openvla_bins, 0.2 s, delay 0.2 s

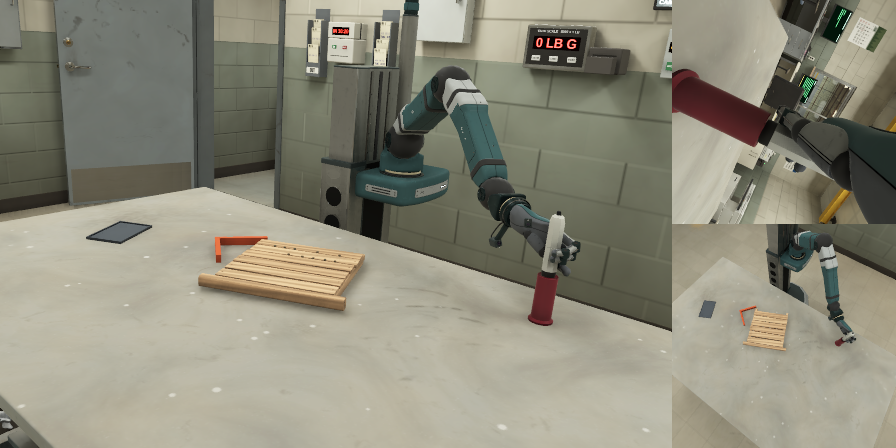R 376 67 1102, -39 53 -75, 91 8 -41, 0, tips 64 96 79, 23 74 100, 5 77 106. Base. Camera 501, 6 -95 -29

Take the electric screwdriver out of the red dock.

129 129 127 129 128 129 0 126 129 128 127 124 125 128 124 124 128 128 128
